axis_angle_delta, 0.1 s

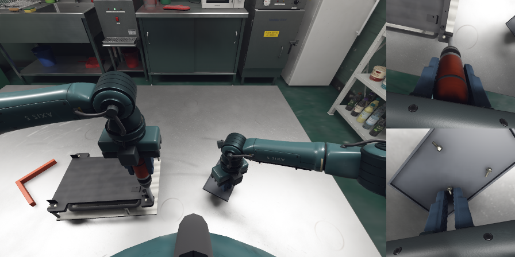R 441 -117 775, -2 -1 -100, 48 -88 0, 11. L 363 124 1000, 1 0 -100, 3 -100 0, 34. Base. Head 0 44. Camera 111 0 1376, 72 0 -69, 0 -100 0

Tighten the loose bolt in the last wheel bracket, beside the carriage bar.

right position: 0.0 -0.1 -0.1; rotation: -0.93 0.05 -0.36 0.1
left position: -0.1 0.0 -0.4; rotation: -0.07 0.95 -0.31 0.5; gripper: 2.4
base: 0.0 0.0 0.0
